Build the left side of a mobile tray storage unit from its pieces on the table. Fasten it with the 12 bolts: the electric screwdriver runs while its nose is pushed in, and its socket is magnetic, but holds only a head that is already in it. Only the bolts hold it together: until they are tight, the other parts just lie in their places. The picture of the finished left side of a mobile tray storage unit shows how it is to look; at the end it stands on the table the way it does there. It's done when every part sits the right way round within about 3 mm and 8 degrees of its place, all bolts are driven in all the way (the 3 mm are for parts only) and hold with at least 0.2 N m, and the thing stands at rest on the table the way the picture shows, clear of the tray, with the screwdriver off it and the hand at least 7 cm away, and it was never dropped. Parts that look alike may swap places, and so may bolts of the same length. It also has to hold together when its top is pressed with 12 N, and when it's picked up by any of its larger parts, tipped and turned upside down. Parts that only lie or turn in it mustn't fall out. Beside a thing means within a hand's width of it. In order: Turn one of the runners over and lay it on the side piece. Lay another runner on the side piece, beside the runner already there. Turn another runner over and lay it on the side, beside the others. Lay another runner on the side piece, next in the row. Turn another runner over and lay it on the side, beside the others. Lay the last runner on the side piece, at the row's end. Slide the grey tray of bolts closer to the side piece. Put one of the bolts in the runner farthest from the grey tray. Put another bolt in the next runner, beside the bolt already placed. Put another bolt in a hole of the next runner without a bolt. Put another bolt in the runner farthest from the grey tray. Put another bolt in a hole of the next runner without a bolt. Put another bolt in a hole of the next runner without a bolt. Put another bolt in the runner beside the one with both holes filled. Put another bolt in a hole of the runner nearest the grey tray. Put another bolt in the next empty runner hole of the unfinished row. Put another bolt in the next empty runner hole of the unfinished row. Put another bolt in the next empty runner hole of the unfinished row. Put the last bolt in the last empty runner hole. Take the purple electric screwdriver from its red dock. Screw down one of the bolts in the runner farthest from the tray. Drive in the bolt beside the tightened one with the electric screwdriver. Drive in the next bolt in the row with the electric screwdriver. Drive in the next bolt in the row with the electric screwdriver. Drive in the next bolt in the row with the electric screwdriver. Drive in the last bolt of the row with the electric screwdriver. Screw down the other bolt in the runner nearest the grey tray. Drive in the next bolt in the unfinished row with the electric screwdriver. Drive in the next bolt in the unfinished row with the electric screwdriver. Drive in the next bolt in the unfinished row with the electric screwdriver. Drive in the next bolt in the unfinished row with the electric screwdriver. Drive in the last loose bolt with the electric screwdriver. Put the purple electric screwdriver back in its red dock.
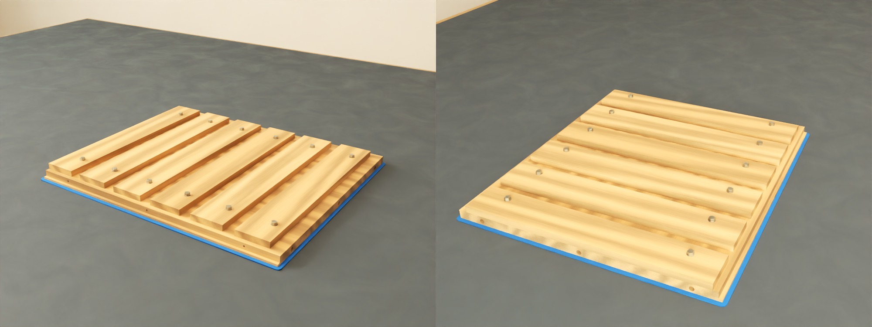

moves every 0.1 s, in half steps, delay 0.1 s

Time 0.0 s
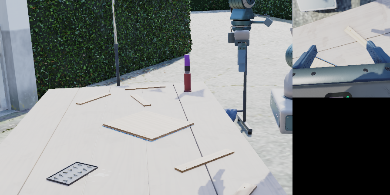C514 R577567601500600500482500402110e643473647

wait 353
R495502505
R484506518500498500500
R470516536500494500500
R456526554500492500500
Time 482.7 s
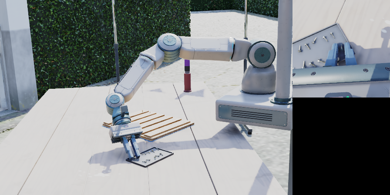C514 R482640584531564430408500460014e518557677

R500500500500500500486
hold
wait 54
R500498500
R500484500
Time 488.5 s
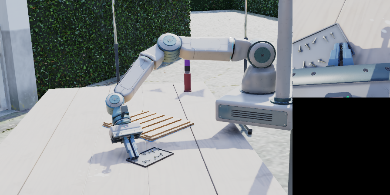C514 R482640584531564430408500460006e518557677

R500466502
R503444514502500501500
R508432531505500503500
R512442559512500505500
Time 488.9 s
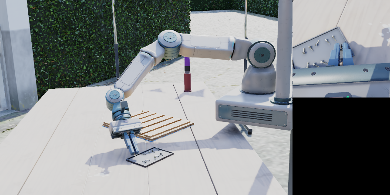C514 R483632585530565431408500460006e520548680

R517466584516500506500
R519486600520500507500
R518492605520500507500
R517494603521498509500e531436542
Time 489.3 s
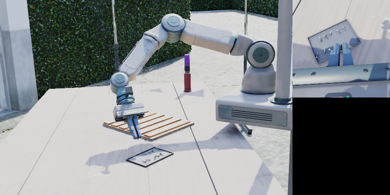C514 R485626599527573437408500460006e524536687

R517494603523498509500
R520496604523500509500
R520496606523500509500
R521496610521500509500e541446533
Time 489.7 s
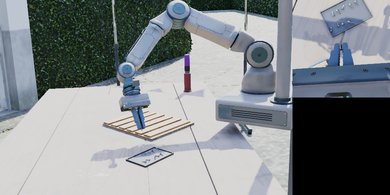C514 R489625620522583449408500460006e530523695

R522494612520500507500
R523496610520500507500
R524498603523500509500
R522502598523498509500
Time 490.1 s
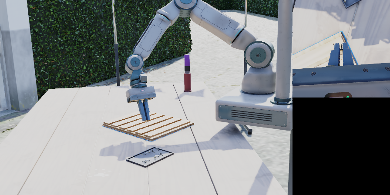C514 R493624643517590461408500460006e539512701

R520502596523498509500
R520504598521500509500e533466510
R521504602521500509500
R522502604521500509500
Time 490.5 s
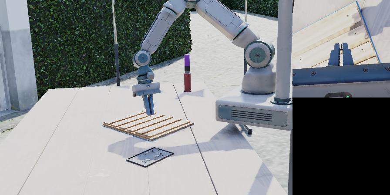C514 R497624662511596475408500460006e546504702

R522498604523500509500
R522496604523500509500
R520498604523500509500
R518508597520500507500
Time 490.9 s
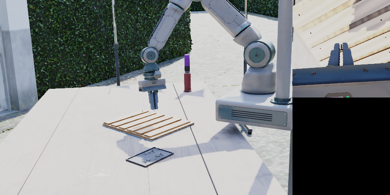C514 R502624683504599489408500460006e553498703

R519518584518500506500
R513528561512500505500
R507532535507500502500e488512509
R501524514
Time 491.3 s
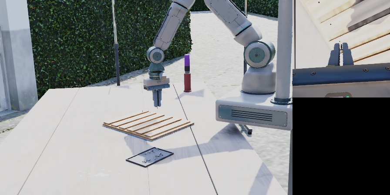C514 R505627700499600501408500460006e555496703

hold
hold
hold
hold
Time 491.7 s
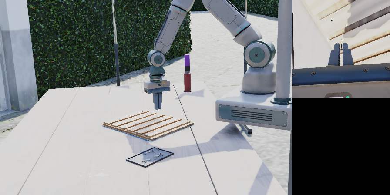C514 R505630702499600502408500460006e553498704

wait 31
R501508498
R501516496
R501520494
R499520494
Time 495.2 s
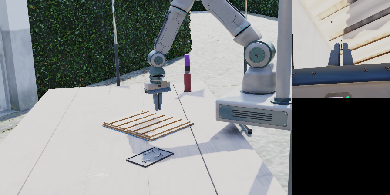C514 R505632701499600502408500460006e552498704

R499516494
R499510496
R500506502
R501504506
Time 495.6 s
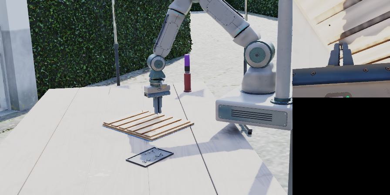C514 R505635700499600502408500460006e550500703

R502502508
R504502507
R501504506510500506500
R498504500523500511500
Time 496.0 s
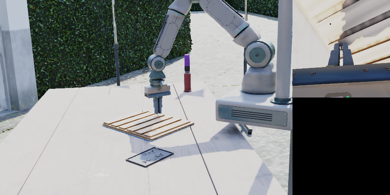C514 R505635701499600502408500460006e550501704

R500504498534500512500e480490377
R501504496536500514500e482496360
R502504493535500516500
R502506493532500515500e489522338
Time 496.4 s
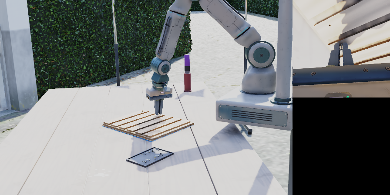C514 R505636701491597521408500460006e547499683

R503504495526500512500
R501502498514500507500e500520426
hold
hold
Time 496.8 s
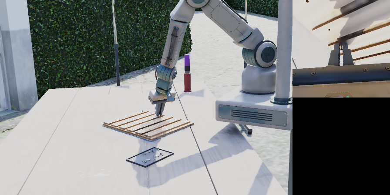C514 R506636700483591538408500460006e546503656

hold
hold
hold
hold
hold
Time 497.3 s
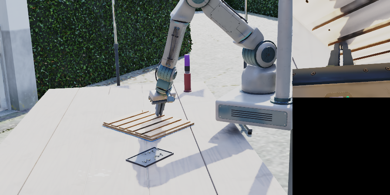C514 R506636700483591538408500460006e546503657

hold
hold
hold
hold
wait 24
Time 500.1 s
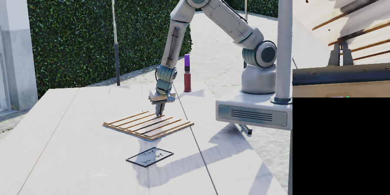C514 R506636700483591538408500460006e546503656

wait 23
R501500498500500500514
R501500498500500500510
hold
R500500502
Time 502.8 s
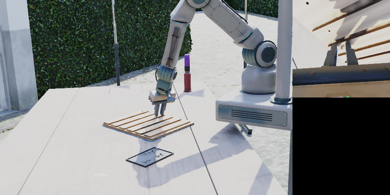C514 R506636700483591539408500460016e546503656

R500492502
R500474498498500499500
R501458485493500498500
R503452460486498493500
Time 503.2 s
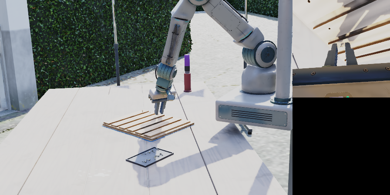C514 R506633699483591538408500460016e547501659

R503458429477496489505
R501472403468494485500
R501484388463494482497
R500490383463494482500
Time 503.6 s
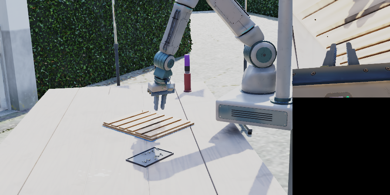C514 R506626685490597521410500457020e554492675

R498490383463494482500
R497492381462492481500
R499496381462492479500
R501500380462494481500
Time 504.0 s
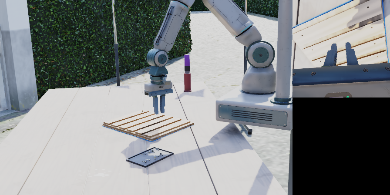C514 R506624661502600497412500453018e552494686

R502502382462494481500e454552540
R498504383464494480500
R494504384464494478500
R495500382464494478500
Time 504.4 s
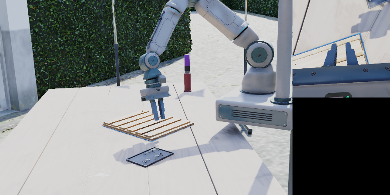C514 R506624638516595473414500449018e544503693

R498496385464494478500e445582518
R499498387464494478500
R501504388464494478500
R501506388466494478500
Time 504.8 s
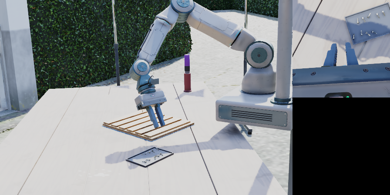C514 R505624615531582453417500445018e533518695

R503518396468494479500
R502542417475496483500
R501562444483498488500
R500558473490500494500
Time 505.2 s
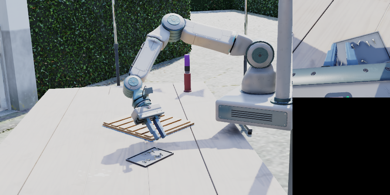C514 R506629596544567440419500442018e523538691

R501542494e490546500
R500520502
R500506502500500500500
R500500500
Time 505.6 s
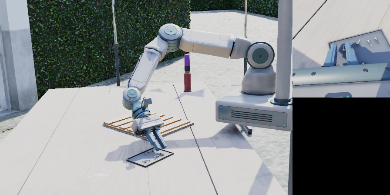C514 R506636594545564438419500442018e521549690

hold
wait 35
R500502498500502500496
R499504494500506500500
R499506494500510500500
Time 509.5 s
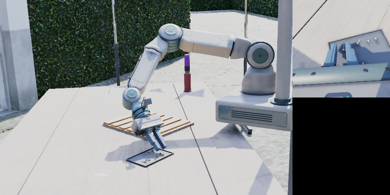C514 R506637594545564438419500442015e521549690

R499508494500510500500
R497508497500508500500
R498510499
R500510500
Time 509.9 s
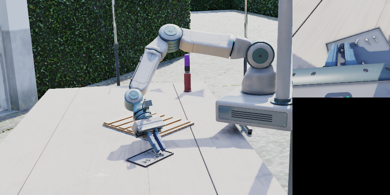C514 R505638593541564435415500447014e521549691

R500510500
R500508498
R500506500
R500500500
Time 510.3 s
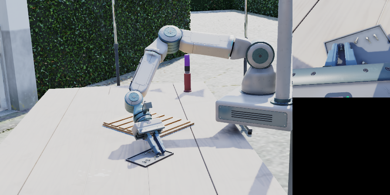C514 R505640593541564435415500447014e520550690

R500500502
hold
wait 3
R500500500500500500486
hold
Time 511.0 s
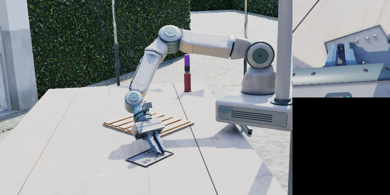C514 R505640593541564435415500447014e520550690

hold
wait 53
R502496500
R500480502
R499462504
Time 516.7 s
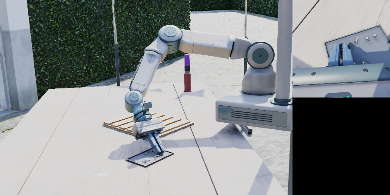C514 R505639593541564435415500447006e520550690

R490440517505500503500
R480434534510500506500
R465446558515500509500
R456470581517500510500
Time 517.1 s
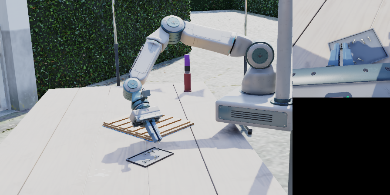C514 R502628597538568438415500448006e523540692

R448486591522500513500
R447490593522500515500e518462514
R447494593524500515500
R448500597524500513500
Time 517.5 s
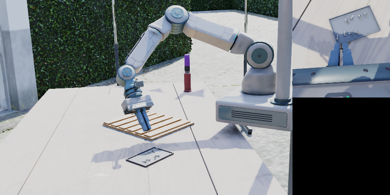C514 R492625615532579448415500448006e527530695

R451500593524498513500
R450500591522500515500
R450500591522500515500
R448498591522500515500
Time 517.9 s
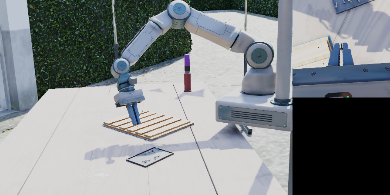C514 R482625634524589461415500448006e530525696

R448500589524500513500e505492503
R448500589524500513500
R450502591524500513500
R452500588522500515500
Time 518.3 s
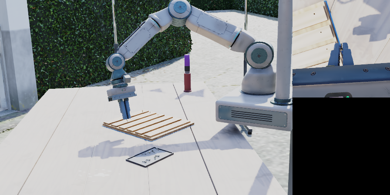C514 R471625652515596476415500447006e531523697

R452498590522500515500
R450498591522500515500
R446500592524500515500
R447504587524500513500
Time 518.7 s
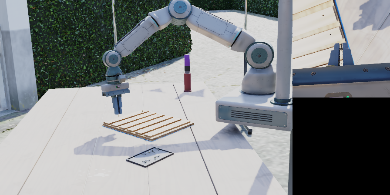C514 R461624671505599491415500448006e532522697

R456510579519500512500
R465520566517500510500e491518506
R480528544512500507500
R491530523505500505500
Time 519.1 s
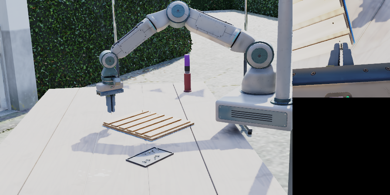C514 R453627686498600504415500447006e530525696

R498520509
hold
hold
hold
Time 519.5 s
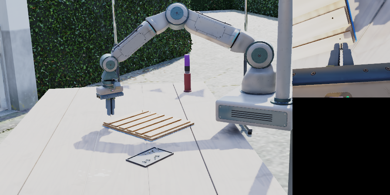C514 R452630688496600505415500447006e529527697

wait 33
R501506498
R503514495
R504520493500500498500
R506520492
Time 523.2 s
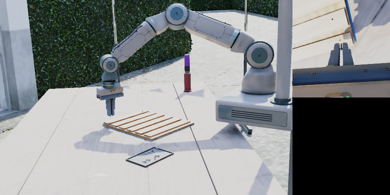C514 R453631687496600505415500447006e529527697

R505516495
R504510499498500500500
R503506503
R502504508
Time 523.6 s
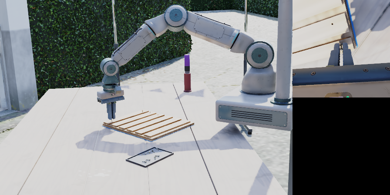C514 R453635686497600505415500447006e528529696

R502504510
R500504510502500500500
R499504506512500505500
R498502499524500513500
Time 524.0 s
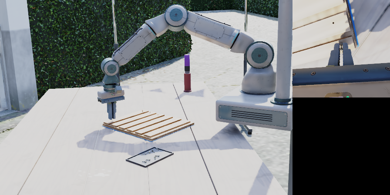C514 R454635687497600504415499447006e528529697

R497500497531500519500
R499500496534500520500
R501502496534500520500
R503504495534500520500
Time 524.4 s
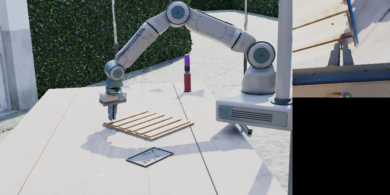C514 R454635686484595526415500447006e529522680

R503504497522500515500
hold
hold
hold
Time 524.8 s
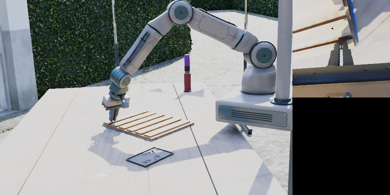C514 R454636686476590538415499447006e530521671

hold
hold
hold
hold
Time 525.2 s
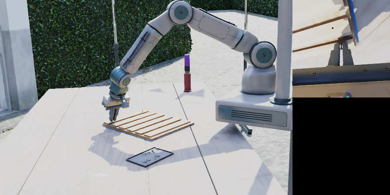C514 R454636686476590537415500447006e530521672

hold
hold
hold
hold
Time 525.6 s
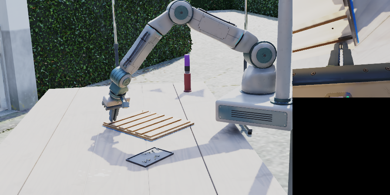C514 R454636686476590537415500447006e530521672

hold
hold
hold
hold
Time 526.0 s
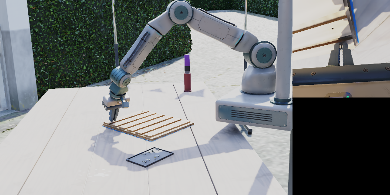C514 R454636686476590537415500447006e530521671

hold
hold
hold
hold
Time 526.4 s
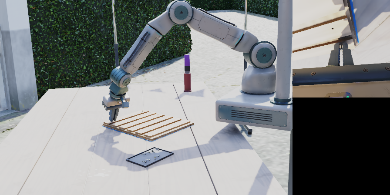C514 R454636686476590537415500447006e530521671

R500500500500500500514
R500500500500500500510
R500498500
R501486496
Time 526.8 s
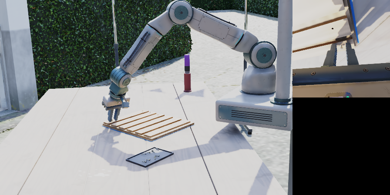C514 R454636686476590537415500447016e530521671

R504470491498502499500
R515462469492504494500
R526462448485508491500e517474518
R535472423479512489503
